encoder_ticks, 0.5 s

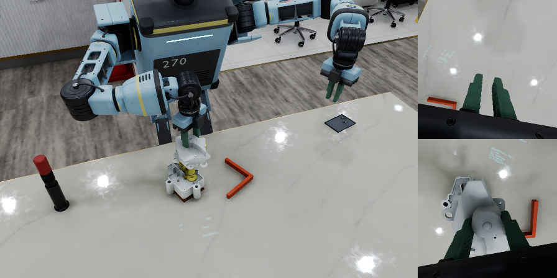R joints 106 29 -83 112 84 -96 49, 433 -91 181, 0 0 -100, -53 85 0, 43. L joints 146 66 -118 101 -77 89 146, 477 409 269, 0 -1 -100, 90 43 -1, 16. Torso joints 430. Camera 1219 -309 910, -70 25 -67, 34 94 0
3249,2383,1106,3318,3009,960,2610,43,3708,2799,701,3193,1169,3062,3714,16,430

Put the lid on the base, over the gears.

3217,2429,1085,3294,2973,995,2544,32,3703,2798,698,3192,1167,3057,3714,16,433
